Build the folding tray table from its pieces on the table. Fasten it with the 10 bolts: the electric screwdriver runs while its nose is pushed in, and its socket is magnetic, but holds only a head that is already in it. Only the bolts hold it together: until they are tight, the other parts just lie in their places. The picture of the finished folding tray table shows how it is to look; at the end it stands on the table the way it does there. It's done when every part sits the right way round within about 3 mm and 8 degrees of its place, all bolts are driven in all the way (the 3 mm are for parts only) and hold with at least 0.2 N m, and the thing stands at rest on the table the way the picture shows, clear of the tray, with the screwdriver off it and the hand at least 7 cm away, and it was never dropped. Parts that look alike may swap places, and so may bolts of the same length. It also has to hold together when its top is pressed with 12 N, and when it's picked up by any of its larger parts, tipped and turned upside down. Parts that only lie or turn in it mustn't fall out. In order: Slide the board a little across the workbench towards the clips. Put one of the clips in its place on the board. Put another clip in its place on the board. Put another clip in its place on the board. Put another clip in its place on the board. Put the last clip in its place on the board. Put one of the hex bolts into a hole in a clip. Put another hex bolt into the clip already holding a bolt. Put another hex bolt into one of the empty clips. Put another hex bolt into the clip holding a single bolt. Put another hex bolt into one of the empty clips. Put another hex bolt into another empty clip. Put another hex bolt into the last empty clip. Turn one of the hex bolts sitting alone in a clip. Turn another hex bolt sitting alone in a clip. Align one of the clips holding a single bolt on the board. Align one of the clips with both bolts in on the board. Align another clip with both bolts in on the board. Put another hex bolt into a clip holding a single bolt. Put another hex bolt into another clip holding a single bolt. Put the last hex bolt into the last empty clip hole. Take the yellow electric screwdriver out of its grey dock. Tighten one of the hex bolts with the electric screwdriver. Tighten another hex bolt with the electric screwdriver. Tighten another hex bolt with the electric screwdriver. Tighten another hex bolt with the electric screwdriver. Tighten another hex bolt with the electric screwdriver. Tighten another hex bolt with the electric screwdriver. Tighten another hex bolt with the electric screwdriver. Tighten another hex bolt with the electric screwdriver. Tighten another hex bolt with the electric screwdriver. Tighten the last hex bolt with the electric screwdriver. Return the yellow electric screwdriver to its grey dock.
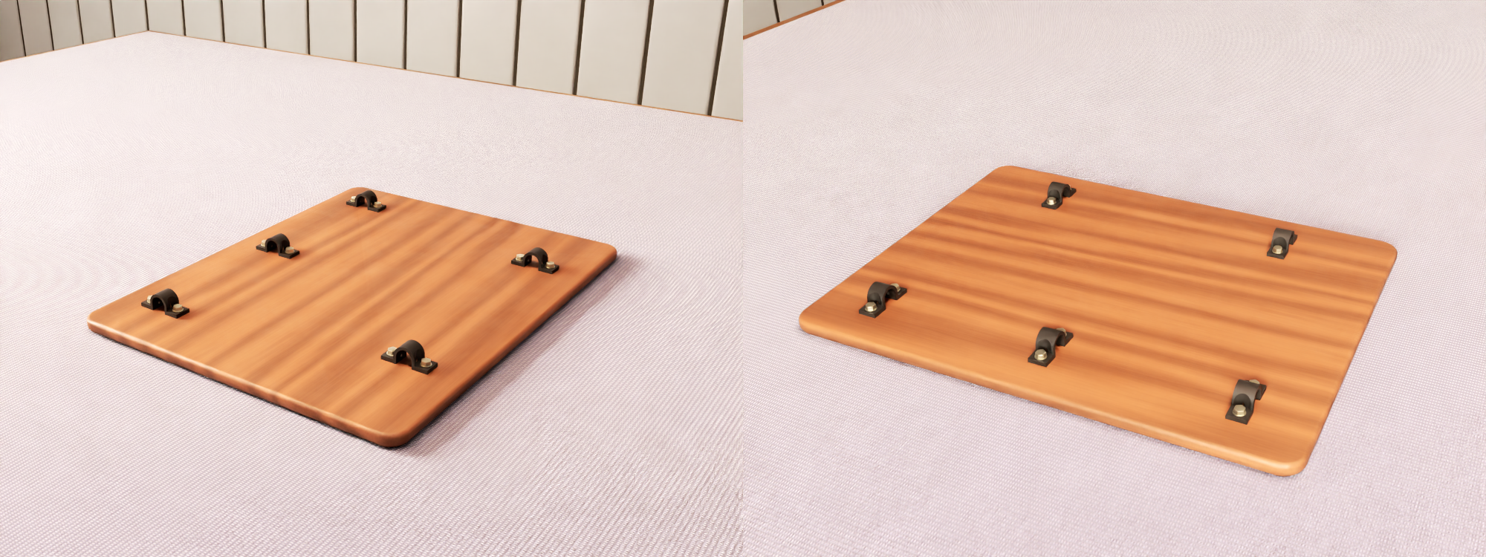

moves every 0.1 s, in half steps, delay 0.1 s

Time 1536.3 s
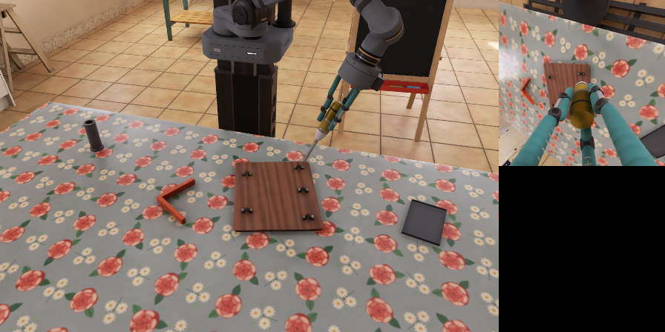C537 R558647497461592499568529568036e548550532

R479498508 B500511500
R477496507 B501513500
R474496509 B501514499
R472498508 B500515499
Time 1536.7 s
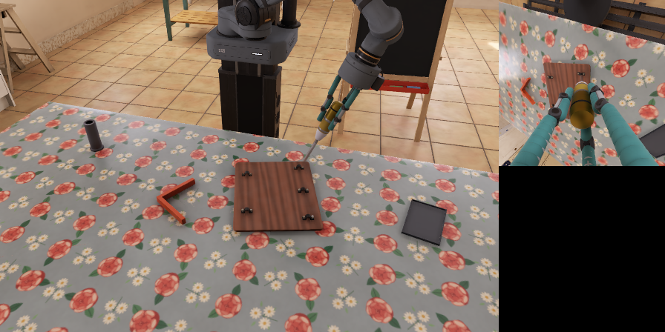C537 R558647497461592499568529568036e550546530

R471498512 B500515500
R471498512 B500516500
R469498511 B500516500
R470498509 B500516500
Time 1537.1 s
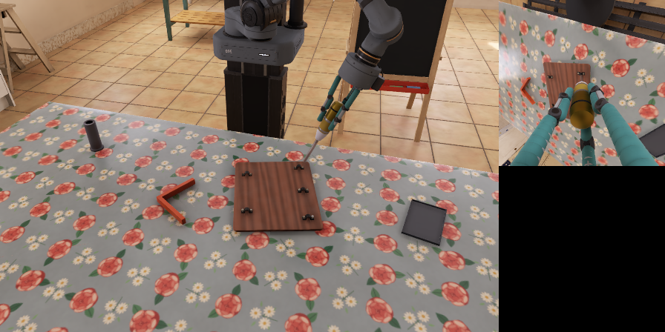C537 R558647497461592499568529568036e552543529

R469496511 B500516500
R469496511 B500516499
R472498510 B500515499
R474498509 B500513500
